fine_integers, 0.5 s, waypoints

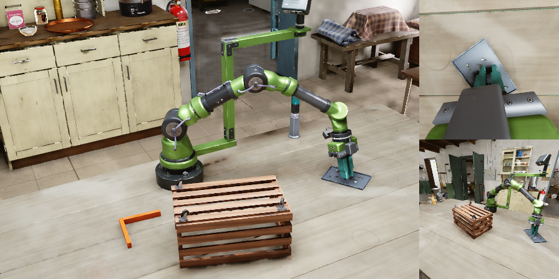R 295 500 28, 29 4 -96, 15 -99 1, 13. Camera 1514 -548 981, -81 36 -46, 42 90 -4
29507,49973,2838,-30824,-2399,-4653,1344

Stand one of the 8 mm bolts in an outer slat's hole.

29722,50076,1626,-30813,-2390,-4653,1344
